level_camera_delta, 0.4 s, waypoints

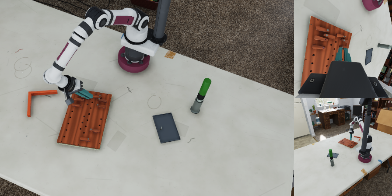R -140 1159 801, 51 83 23, 84 -53 5, 6. Camera 1255, 9 82 57, 99 -11 0

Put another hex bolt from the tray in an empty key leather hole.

R466524516536481537494
